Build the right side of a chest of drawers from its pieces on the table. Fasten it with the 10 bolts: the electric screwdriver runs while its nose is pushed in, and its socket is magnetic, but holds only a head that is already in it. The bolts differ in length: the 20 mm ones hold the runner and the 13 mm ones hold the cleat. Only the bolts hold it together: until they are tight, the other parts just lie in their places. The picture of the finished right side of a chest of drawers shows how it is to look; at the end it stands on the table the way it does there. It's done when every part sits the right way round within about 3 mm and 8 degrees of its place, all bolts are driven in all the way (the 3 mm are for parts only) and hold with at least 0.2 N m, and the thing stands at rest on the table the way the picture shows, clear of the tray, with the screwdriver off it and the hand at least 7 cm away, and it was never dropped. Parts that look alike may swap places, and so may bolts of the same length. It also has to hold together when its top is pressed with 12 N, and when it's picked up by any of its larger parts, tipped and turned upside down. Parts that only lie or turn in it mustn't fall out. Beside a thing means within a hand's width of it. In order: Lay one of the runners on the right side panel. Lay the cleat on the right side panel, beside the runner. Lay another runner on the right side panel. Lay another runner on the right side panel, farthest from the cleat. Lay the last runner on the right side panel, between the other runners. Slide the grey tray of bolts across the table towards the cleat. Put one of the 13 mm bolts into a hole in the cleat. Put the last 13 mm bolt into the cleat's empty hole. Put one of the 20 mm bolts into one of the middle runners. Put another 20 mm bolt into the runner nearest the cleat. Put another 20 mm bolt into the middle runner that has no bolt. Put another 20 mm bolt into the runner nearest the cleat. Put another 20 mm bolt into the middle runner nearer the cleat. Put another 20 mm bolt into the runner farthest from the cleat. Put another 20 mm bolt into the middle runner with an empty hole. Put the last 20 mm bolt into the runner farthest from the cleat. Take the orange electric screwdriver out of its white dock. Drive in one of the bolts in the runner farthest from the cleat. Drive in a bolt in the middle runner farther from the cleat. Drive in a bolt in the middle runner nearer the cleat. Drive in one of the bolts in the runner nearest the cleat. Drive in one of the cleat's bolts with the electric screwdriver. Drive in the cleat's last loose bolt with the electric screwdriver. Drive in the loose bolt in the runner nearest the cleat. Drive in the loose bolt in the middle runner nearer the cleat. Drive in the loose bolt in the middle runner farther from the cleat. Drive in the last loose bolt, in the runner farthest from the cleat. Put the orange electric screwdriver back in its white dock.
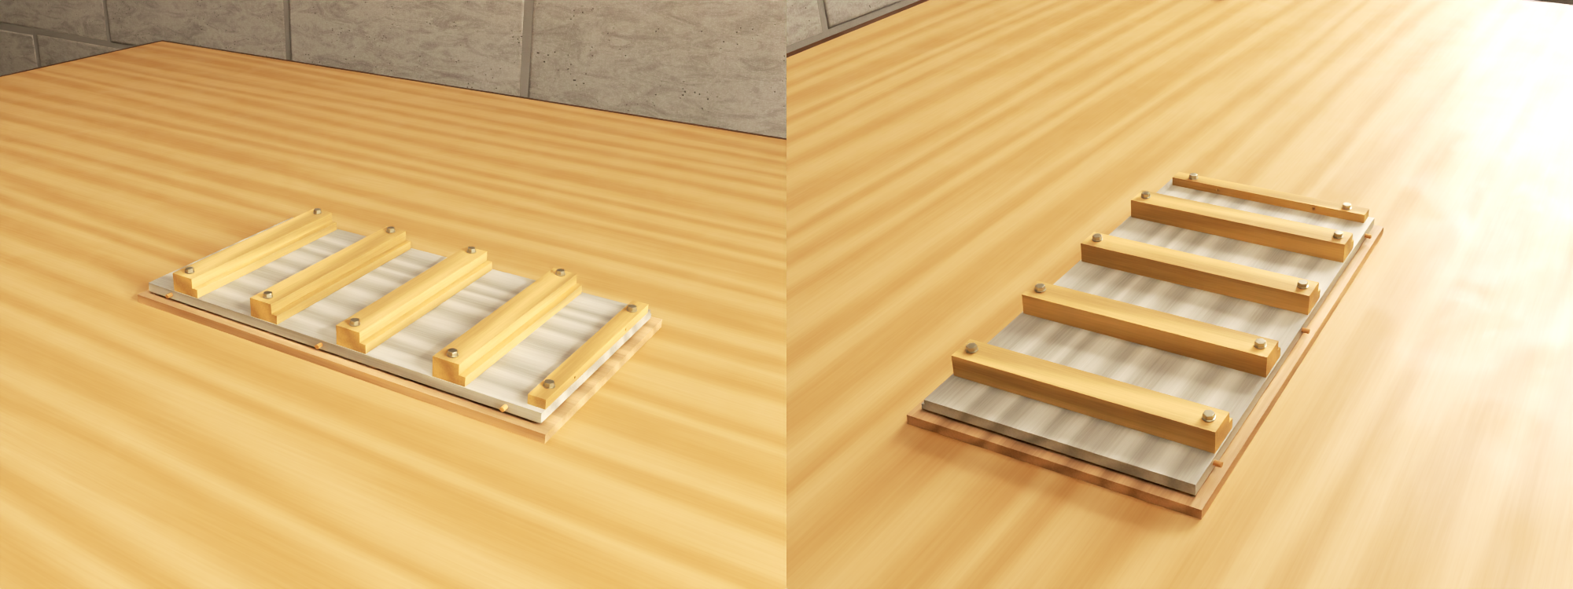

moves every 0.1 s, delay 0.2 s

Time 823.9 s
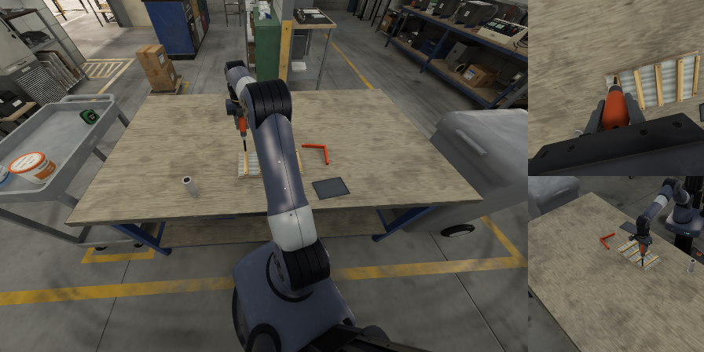C553 R477631413501600497599499513034e503557336

R501504499
hold
hold
R501504499
